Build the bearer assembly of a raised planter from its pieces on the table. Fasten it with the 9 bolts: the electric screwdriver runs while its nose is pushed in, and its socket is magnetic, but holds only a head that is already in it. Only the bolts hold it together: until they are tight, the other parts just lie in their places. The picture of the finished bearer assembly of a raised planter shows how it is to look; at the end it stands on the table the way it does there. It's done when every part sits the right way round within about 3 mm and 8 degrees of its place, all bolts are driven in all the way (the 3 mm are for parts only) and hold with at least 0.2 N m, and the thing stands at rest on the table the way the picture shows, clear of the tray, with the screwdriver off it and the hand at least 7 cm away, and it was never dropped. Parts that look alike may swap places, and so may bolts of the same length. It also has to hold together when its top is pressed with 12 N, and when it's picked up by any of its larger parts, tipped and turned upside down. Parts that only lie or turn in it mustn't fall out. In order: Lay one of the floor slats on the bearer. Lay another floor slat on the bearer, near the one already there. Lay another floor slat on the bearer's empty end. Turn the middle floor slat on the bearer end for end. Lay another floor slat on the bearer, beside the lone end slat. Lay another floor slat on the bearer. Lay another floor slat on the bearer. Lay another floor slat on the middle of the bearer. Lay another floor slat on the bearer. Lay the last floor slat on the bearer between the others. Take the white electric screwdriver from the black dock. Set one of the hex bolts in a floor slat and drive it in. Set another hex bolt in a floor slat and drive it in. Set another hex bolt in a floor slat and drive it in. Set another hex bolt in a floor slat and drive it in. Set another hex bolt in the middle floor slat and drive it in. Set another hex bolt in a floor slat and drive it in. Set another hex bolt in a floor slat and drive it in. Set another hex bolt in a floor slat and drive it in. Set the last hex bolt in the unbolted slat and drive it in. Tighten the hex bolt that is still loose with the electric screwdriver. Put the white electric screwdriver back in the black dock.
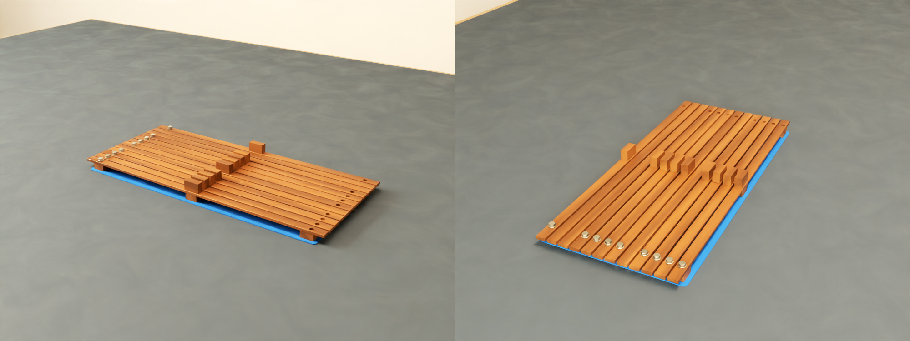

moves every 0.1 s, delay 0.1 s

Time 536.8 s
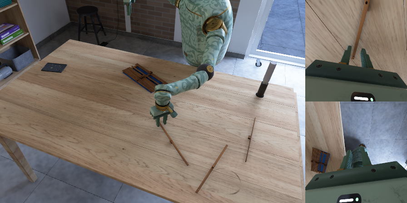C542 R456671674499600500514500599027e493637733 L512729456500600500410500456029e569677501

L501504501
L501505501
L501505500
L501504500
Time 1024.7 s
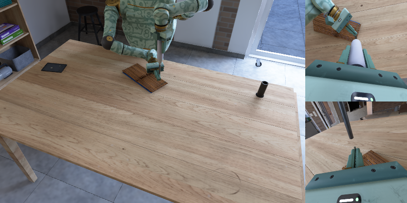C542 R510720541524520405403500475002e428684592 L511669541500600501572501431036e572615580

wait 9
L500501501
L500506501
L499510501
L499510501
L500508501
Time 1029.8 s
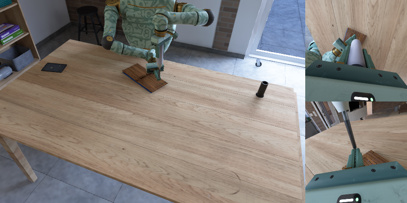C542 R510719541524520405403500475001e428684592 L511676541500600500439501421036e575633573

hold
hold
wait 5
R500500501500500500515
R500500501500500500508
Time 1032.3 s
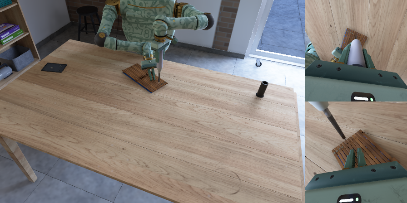C542 R501729550519564425403500475010e419679591 L511685541500600501439501421036e575639572

L501508500
hold
hold
hold
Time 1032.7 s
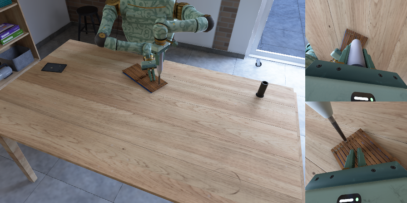C542 R501729550519564425403500475010e419679591 L511688541500600501439501421036e576641571

hold
L500498501
hold
hold
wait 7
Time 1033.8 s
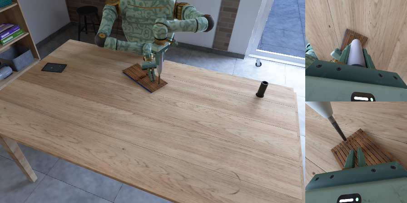C542 R501729550519564425403500475010e419679591 L511688541500600501439501421036e576641571

hold
hold
hold
hold
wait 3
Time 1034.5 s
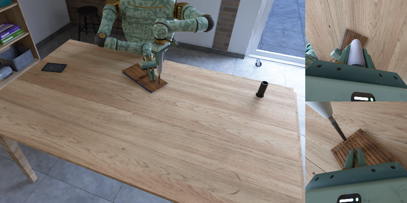C542 R501729550519564425403500475010e419679591 L511688541500600501439501421036e576641571

hold
hold
hold
hold
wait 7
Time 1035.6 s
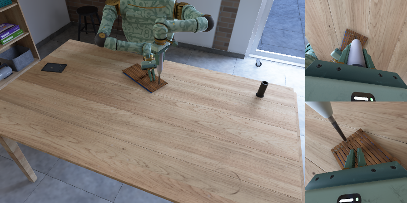C542 R501729550519564425403500475010e419679591 L511688541500600501439501421036e576641571

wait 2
L500499501
L500501501
L500502502
L500501502
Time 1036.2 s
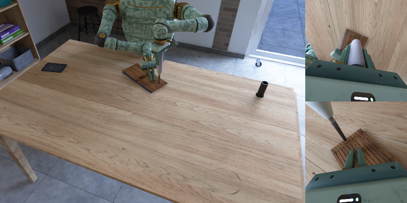C542 R501729550519564425403500475010e419679591 L511689541500600501439501421036e576642571

L500500501
L500500501
L500500501
L500500501
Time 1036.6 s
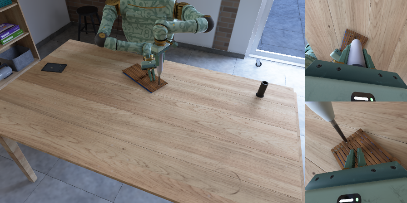C542 R501729550519564425403500475010e419679591 L511690541500600501439501421036e576642571

L500500501
L500500501
L500500500
L500500500
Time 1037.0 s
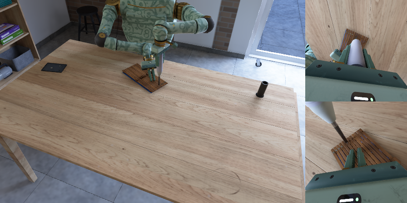C542 R501729550519564425403500475010e419679591 L511691541500600501439501421036e576643571

L500500501
L500498501
hold
hold
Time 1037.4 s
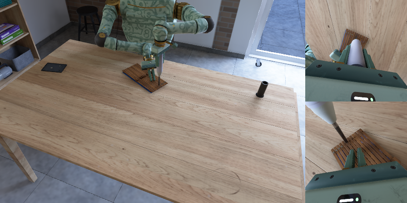C542 R501729550519564425403500475010e419679591 L511691541500600501439501421036e576643571

hold
hold
hold
hold
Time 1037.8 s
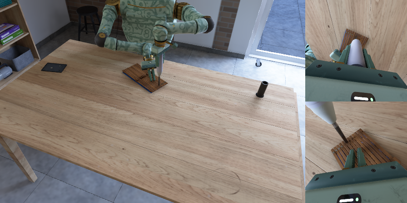C542 R501729550519563425403500475010e419679591 L511691541500600501439501421036e576643571

hold
hold
hold
hold
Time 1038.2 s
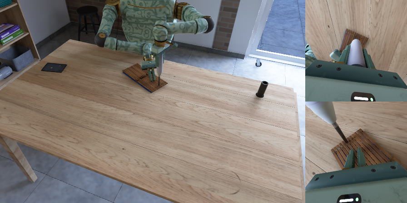C542 R501729550519563425403500475010e419679591 L511691541500600501439501421036e576643571

L500499501
L500500501
L500500501
hold
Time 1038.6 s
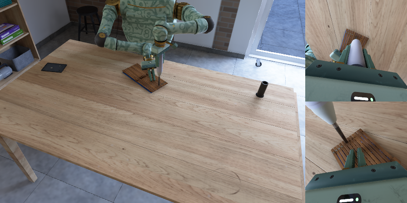C542 R501729550519563425403500475010e419679591 L511691541500600501439501421036e576643571

hold
hold
hold
L500501501
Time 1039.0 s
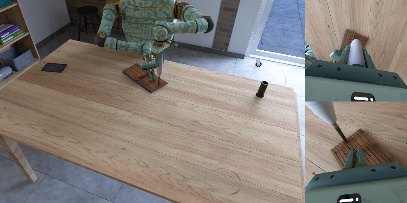C542 R501729550519563425403500475010e419679591 L511691541500600501439501421036e576643571

hold
hold
hold
hold
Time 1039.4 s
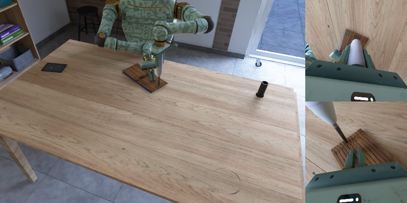C542 R501729550519563425403500475010e419679591 L511691541500600500439500421036e576643571

hold
L500501500
hold
hold
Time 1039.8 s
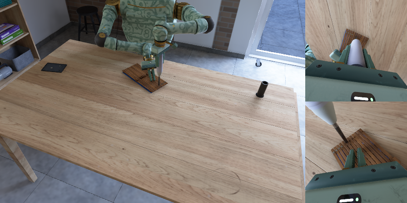C542 R501729550519563425403500475010e419679591 L511691541500600501439501421036e576643571

L500501501
hold
hold
L500502500
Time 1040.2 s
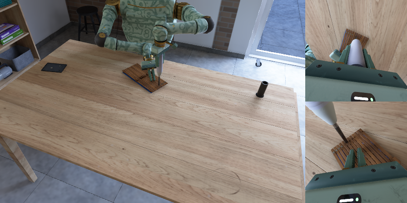C542 R501729550519563425403500475010e419679591 L511691541500600500439500421036e576643571

hold
hold
hold
L500502501
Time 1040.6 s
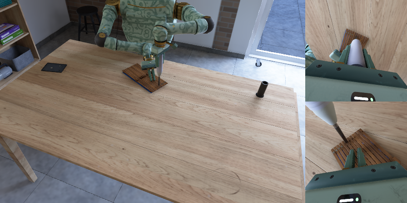C542 R501729550519563425403500475010e419679591 L511691541500600501439501421036e576643571

hold
hold
hold
L500502500
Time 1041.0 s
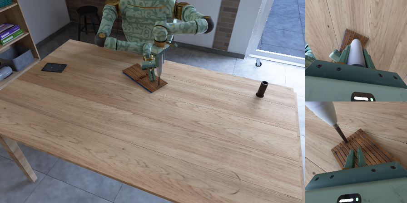C542 R501729550519563425403500475010e419679591 L511692541500600500439500421036e576643571

hold
hold
hold
L500502501
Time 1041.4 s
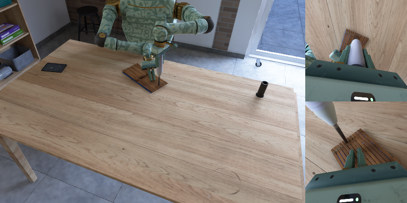C542 R501729550519563425403500475010e419679591 L511692541500600501439501421036e576644571

hold
hold
L500502500
hold
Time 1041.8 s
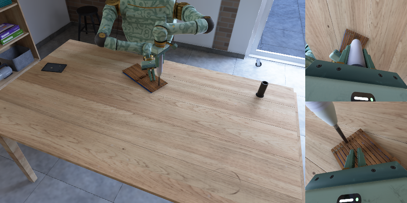C542 R501729550519563425403500475010e419679591 L511692541500600500439501421036e576644571

L500502501
hold
hold
L500502500
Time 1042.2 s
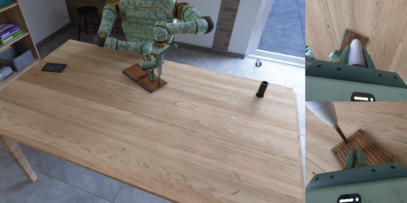C542 R501729550519563425403500475010e419679591 L511692541500600500439500421036e576644571

hold
hold
L500502501
hold
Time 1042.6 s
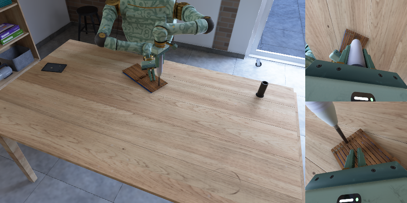C542 R501729550519563425403500475010e419679591 L511692541500600500439501421036e576644571

hold
L500502500
hold
L500503501
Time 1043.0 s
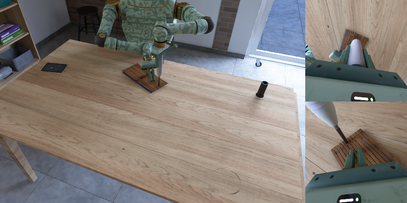C542 R501729550519563425403500475010e419679591 L511692541500600501439501421036e576644571

hold
hold
hold
hold
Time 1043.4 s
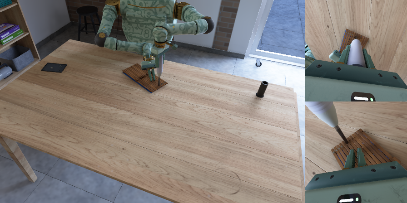C542 R501729550519563425403500475010e419679591 L511693541500600500439501420036e576644571

hold
hold
hold
hold
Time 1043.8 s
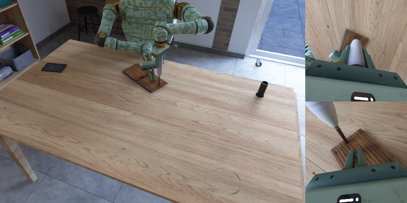C542 R501729550519563425403500475010e419679591 L511693541500600500439500421036e576644571

hold
hold
hold
hold
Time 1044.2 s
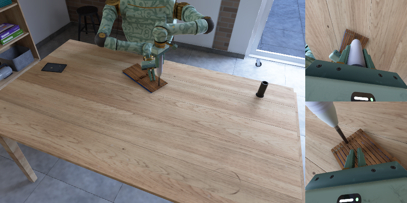C542 R501729550519563425403500475010e419679591 L511693541500600500439500421036e576644571

hold
R500500500
R500502500 L500500500
R500504500 L500499500
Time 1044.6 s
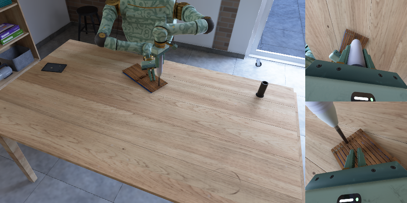C542 R501729550519563425403500475010e419679591 L511693541500600500439500421036e576644571

L500498501
R500501501 L500497501
L500495501
L499492501
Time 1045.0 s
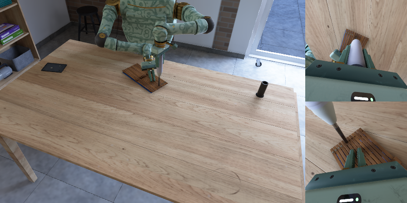C542 R501730550520563425403500475010e419680591 L511692541500600501439501421036e576644571

R500500501 L499490501
R500496501 L500488500
R500487500 L501483500
R496480501 L501478501500497500500
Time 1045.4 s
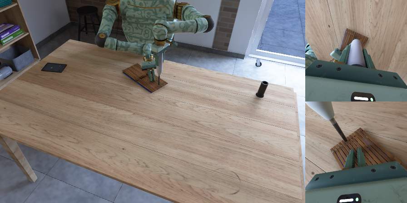C542 R501728550519563425403500475010e419678591 L511687541500600501439501421036e576641571

R486480504502502500500 L500479501500491500500
R473485506504505500500 L499484500500486500500
R460493509505507501500 L498489499500483500500
R451499511506509501500 L498492499500482500500
